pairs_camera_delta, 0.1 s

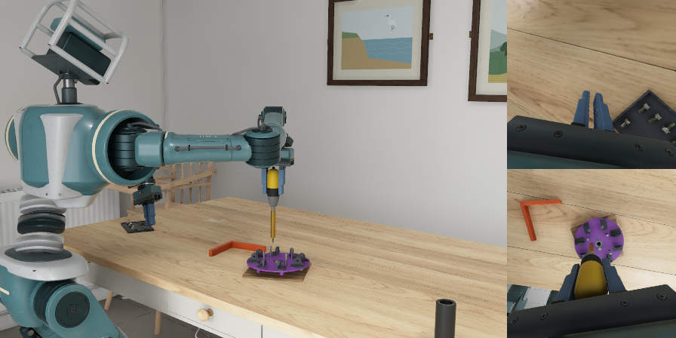R 57 60 1735, 0 99 14, 95 5 -32, 36. L -365 188 2132, 16 96 -22, -72 26 64, 9. Base. Camera 543, 0 -99 -14

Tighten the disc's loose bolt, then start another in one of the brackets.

R: position x=+19 y=+22 z=-11 rotation rx=+0.0 ry=+0.0 rz=-0.1 grip=-36 | L: position x=-27 y=+0 z=+31 rotation rx=+10.1 ry=+11.3 rz=+2.4 grip=+1
